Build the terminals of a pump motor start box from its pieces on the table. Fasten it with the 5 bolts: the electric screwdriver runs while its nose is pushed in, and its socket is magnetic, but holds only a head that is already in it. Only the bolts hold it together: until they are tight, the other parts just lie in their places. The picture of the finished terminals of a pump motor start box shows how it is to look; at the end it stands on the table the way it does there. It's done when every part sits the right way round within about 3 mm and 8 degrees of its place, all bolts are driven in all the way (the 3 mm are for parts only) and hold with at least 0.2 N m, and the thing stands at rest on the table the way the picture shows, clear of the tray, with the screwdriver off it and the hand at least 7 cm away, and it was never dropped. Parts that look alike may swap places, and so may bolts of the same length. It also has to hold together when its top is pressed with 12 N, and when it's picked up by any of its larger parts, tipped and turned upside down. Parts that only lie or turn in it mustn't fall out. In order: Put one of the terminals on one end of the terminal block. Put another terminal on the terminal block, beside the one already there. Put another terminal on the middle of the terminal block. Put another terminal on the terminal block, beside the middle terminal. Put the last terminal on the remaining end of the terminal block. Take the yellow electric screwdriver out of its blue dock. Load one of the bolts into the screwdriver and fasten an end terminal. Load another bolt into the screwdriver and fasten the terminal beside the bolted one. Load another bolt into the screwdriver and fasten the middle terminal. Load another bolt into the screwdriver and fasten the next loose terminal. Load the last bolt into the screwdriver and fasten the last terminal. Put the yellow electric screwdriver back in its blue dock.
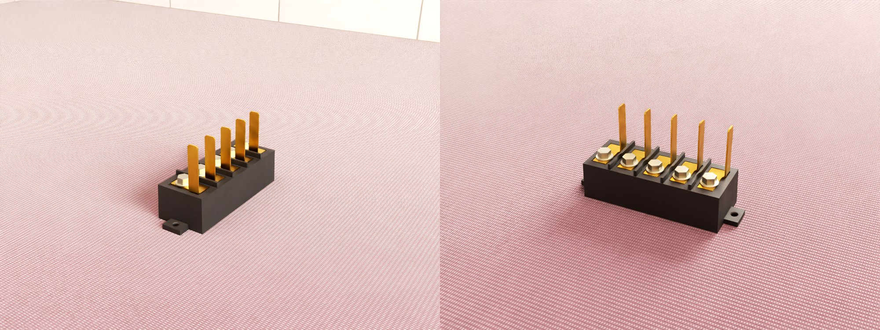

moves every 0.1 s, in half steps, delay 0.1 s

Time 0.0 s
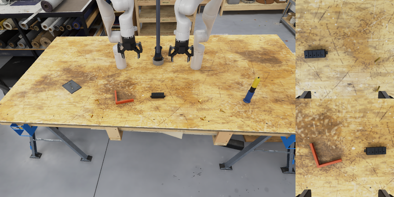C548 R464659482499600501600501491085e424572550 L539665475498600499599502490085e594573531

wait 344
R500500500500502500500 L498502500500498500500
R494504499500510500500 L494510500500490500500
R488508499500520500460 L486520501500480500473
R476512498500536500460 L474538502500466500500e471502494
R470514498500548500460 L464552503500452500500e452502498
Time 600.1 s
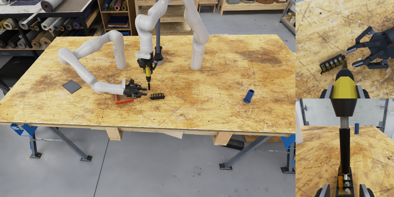C548 R482726476596525508508501400054e350665509 L492682477502600499408502538031e541585536

R522528502498498528500 L566502503
R526530502498498528500 L567502505
R533530505498500522500 L562504503
R537528505497500514500 L554508502
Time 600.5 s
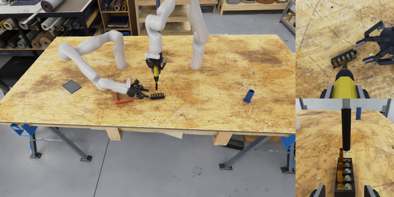C548 R487732476590543509509502400054e360653502 L506683478502600499408502538031e550580538

R543526505499500506500 L540514503
R540522503 L526518500
R536520503 L512524501
R528514502 L502522502
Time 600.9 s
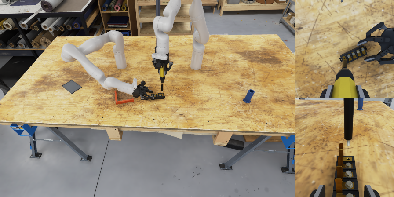C548 R495737477588546508509501400054e366656496 L513687478502600499408502538031e553579538

R520510502 L498516502
R510506501 L498508500
hold
hold
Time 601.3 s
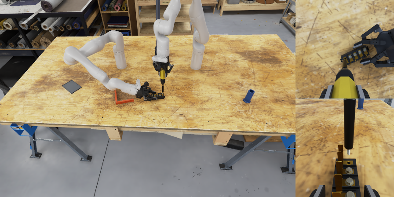C548 R499739477588546508509501400054e368658494 L513690478502600499408503538031e552579538

R500500500500500500460
R500500500500500500460 L500498500
R500500500500500500460
hold
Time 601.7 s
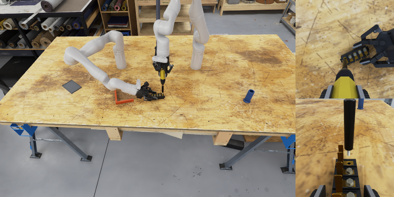C548 R499739477588546508508501400036e368658494 L513690478502600499408503538031e552579538

R500500500500500500490
R500500500500500500490
R500500500500500500490
hold
R500502500
R500504500500500502500
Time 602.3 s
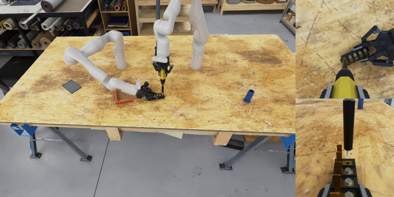C548 R499739477588546508508501400036e368658494 L513690478502600499408503538031e552579538

hold
R500506500
R500506500500500504500
hold
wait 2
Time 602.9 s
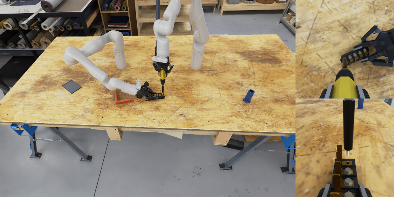C548 R499739477588546508509501400036e368658494 L513690478502600499408503538031e552579538

hold
hold
hold
hold
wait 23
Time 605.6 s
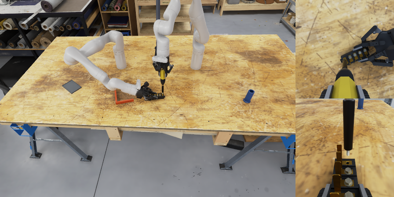C548 R499739477588546508509501400036e368658494 L513690478502600499408503538031e552579538

hold
hold
hold
hold
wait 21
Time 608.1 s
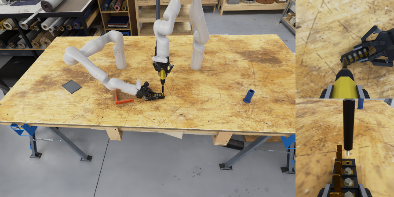C548 R499739477588546508509501400036e368658494 L513690478502600499408503538031e552579538

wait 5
L500500500
L498504500
L498510500
L498514502
L500516500
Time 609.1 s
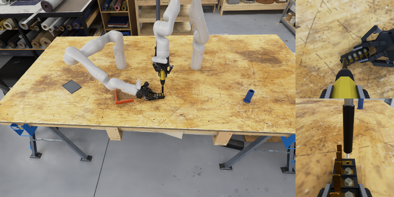C548 R499739477588546508509501400036e368658494 L513693478502600499408503538031e551580537

L500512500
L500508500
L498504500
L500506500
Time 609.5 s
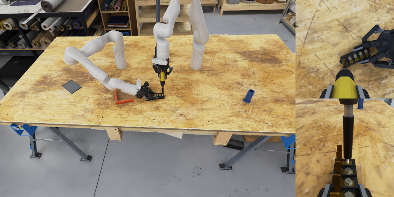C548 R499739477588546508509501400036e368658494 L513695478502600499408503538031e550580537

L500504500
L500502500
hold
hold
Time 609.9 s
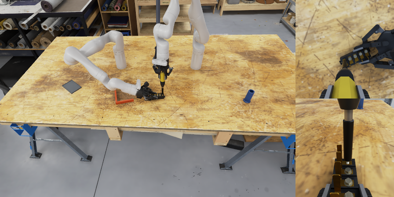C548 R499739477588546508509501400036e368657494 L513696478502600499408503538031e550581536

hold
hold
Le517496487
hold
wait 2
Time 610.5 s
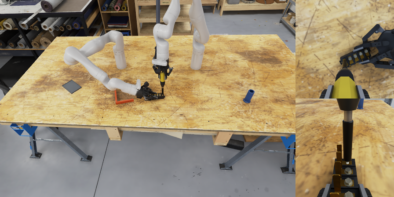C548 R499739477588546508509501400036e368657494 L513696478503600499408503538031e552580535

hold
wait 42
L500500500
L498504500
L498506500
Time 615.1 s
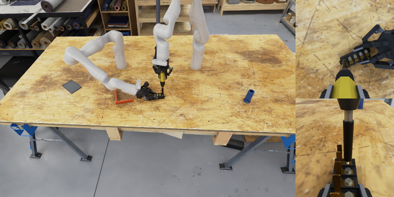C548 R499739477588546508509501400036e368657494 L513696478502600499408503538031e552580535

L500506500
L500506502
L500510502
L500512502
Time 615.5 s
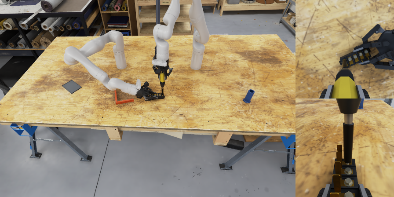C548 R499739477588547508509501400036e368657494 L513697478502600499408503538031e551580534

hold
L502512502
hold
hold
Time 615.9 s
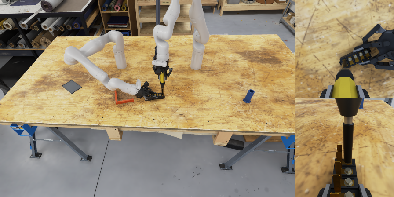C548 R499739477588547508509501400036e368657494 L513697478502600499408503538031e551580534

L500510502
hold
hold
hold
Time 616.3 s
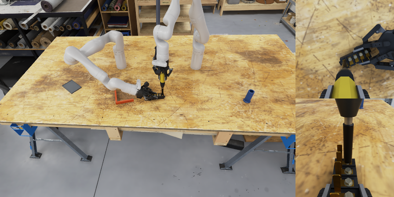C548 R499739477588547508509501400036e368657494 L513697478503600499408503538031e551581534

L502512502
hold
hold
hold
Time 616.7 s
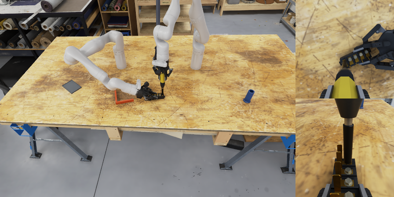C548 R499739477588547508509501400036e369657494 L513698478502600499408502538031e551581534

L500512502
hold
hold
hold
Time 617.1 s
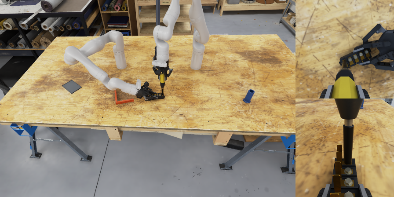C548 R499739477588547508509501400036e369657494 L513698478503600499408503538031e551581534

hold
L502512502
hold
hold
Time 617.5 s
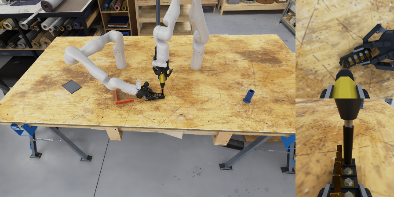C548 R499739477588547508509501400036e369657494 L513698478502600499408502538031e551581534

L500512502
hold
hold
hold
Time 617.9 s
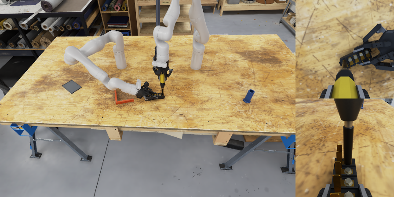C548 R499739477588547508509501400036e369657494 L513699478503600499408503538031e551581534

hold
hold
L500510504
hold
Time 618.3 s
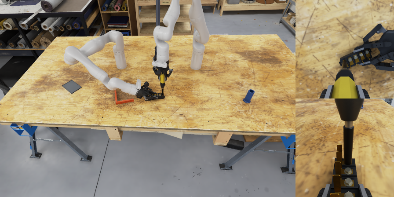C548 R499739477588547508509500400036e369657494 L513699478502600499408503538031e551581534

hold
hold
Le541498459
hold
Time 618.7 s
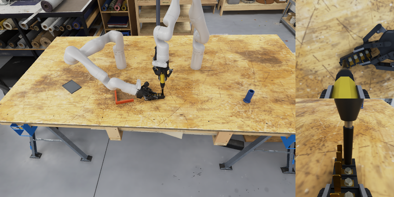C548 R499739477588547508509501400036e369657494 L513699478503600499408503538031e553581532

hold
hold
hold
hold
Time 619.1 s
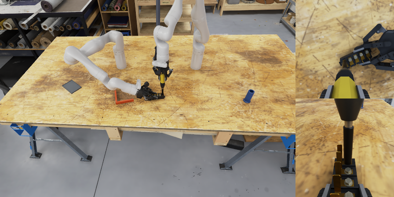C548 R499739477588547508509500400036e369657494 L513699478502600499408503538031e557580529

hold
hold
hold
hold
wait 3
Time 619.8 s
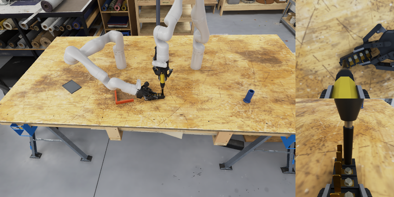C548 R499739477588547508509500400036e369657494 L513699478503600499408503538031e557580529

hold
hold
hold
hold
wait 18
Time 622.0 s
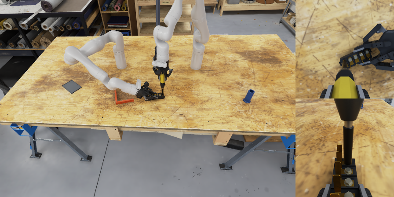C548 R499739477588547508509500400036e369657494 L513699478503600499408503538031e557580529

hold
hold
hold
hold
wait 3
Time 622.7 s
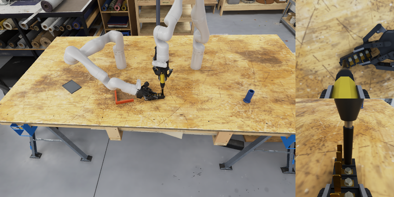C548 R499739477588547508509500400036e369657494 L513699478503600499408503538031e557580529

hold
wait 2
L500508502
L500504502
L498500500
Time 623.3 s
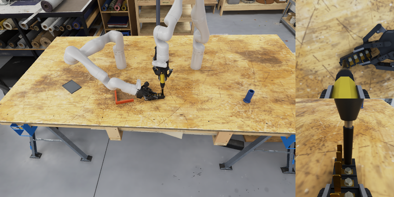C548 R499739477588547508509500400036e369657494 L513698478503600499408503538031e557580529

L496498500502500500500
L496494500
L498492502500500500500
L498488502
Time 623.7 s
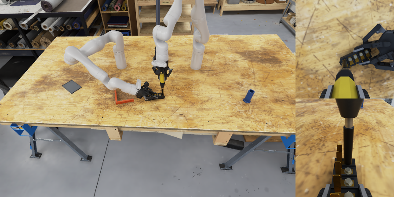C548 R499739477588547508509501400036e369657494 L512698478503600499408503538031e556580529

L496484500
L498484500
L500492500
L502496498500500498500
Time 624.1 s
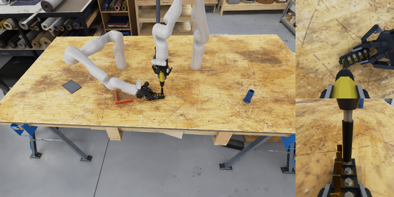C548 R499739477588547508509501400036e369656494 L512695478503600500408503538031e557580530

hold
L500498500
hold
Le507500493
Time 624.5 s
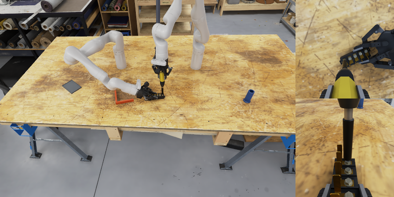C548 R499739477588547508509501400036e369657494 L512695478504600499408504538031e556580530

hold
hold
hold
hold
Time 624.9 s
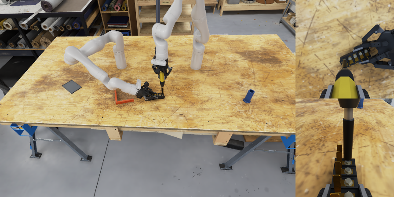C548 R499739477588547508509501400036e369657494 L512695478504600499408504538031e557580529

hold
hold
hold
hold
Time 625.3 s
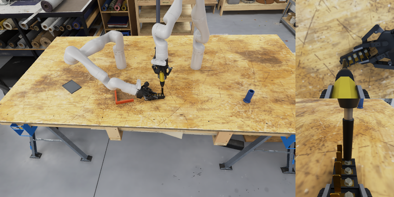C548 R499739477588547508508501400036e369657494 L512695478504600499408504538031e557580529

hold
hold
hold
hold
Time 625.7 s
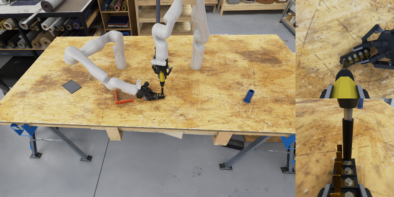C548 R499739477588547508508501400036e369657494 L512695478504600499408504538031e557580529

hold
hold
hold
hold
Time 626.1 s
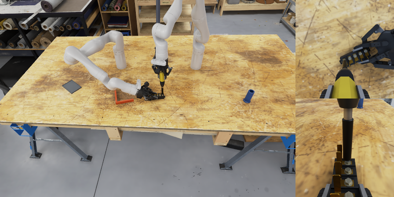C548 R499739477588547508508500400036e369657494 L512695478504600499408504538031e557580529

hold
hold
hold
hold
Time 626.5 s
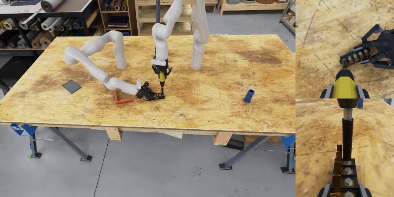C548 R499739477588547508508500400036e369657494 L512695478504600499408504538031e557580529

hold
hold
hold
hold
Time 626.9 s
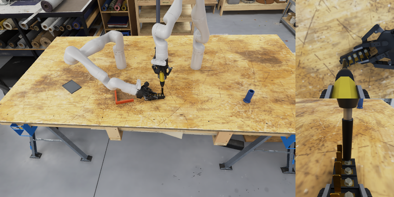C548 R499739477588547508508500400036e369657494 L512695478504600499408504538031e557580529

hold
hold
hold
hold
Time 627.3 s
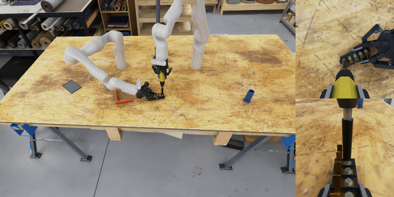C548 R499739477588547508508500400036e369657494 L512695478504600499408504538031e557580529

hold
hold
hold
hold
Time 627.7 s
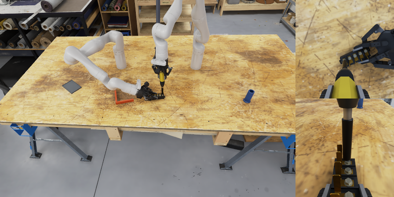C548 R499739477588547507508500400036e369657494 L512695478504600499408504538031e557580529

hold
hold
hold
hold
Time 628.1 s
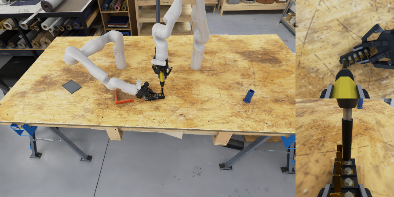C548 R499739477588547507508500400036e368657494 L512695478504600499408504538031e557580529

hold
hold
hold
hold
